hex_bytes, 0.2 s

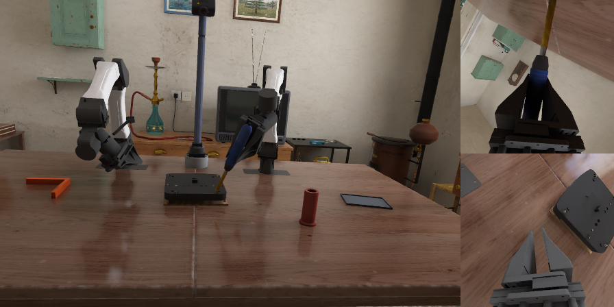R -298 302 1065, 54 75 37, 82 -37 -44, 18. L 24 224 898, -54 37 -75, 83 38 -40, 30. Camera 386, 2 23 97, 100 -7 0

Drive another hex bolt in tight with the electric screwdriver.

800800800800800800C1F76771286E7EB7F08E1BBC
